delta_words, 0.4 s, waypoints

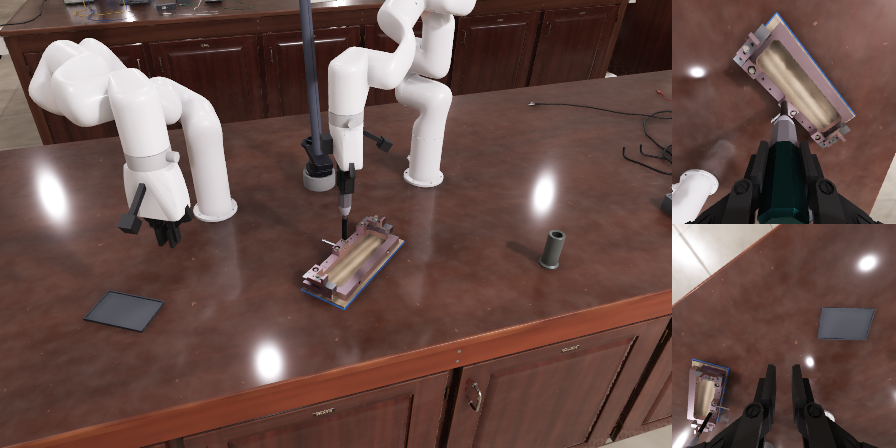R -318 569 777, 0 100 0, -97 0 24, 16. L 19 614 1044, 0 100 0, 24 0 -97, 29. Camera 839, 0 58 82, 100 0 0

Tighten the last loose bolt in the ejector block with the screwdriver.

R right 0 L left 1 down 6 away 2 close 29
